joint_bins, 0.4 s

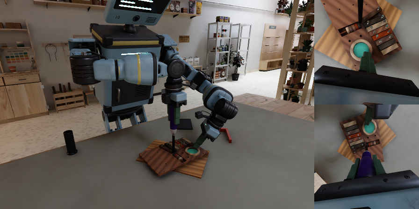R joints 106 15 -91 87 -94 88 -14, 497 -28 185, 0 0 -100, 100 -7 0, 34. L joints 79 12 -63 50 86 -89 -100, 533 73 44, -34 -41 -85, -76 64 0, 0. Torso joints 456. Base. Camera 1022 -445 472, -80 51 -31, 55 83 -3

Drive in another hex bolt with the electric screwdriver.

130 129 129 131 129 130 129 47 128 128 128 128 128 128 128 0 128 128 128 128
